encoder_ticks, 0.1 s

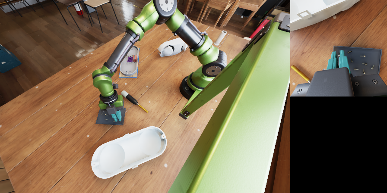R joints -18 54 55 91 -42 59 -83, 213 434 51, -30 24 -92, 64 77 0, 9. Camera 21 451 527, 30 -36 -88, -77 -64 0
1845,2665,2677,3087,1573,2720,1104,9

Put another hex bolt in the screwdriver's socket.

1831,2680,2664,3094,1571,2688,1128,9
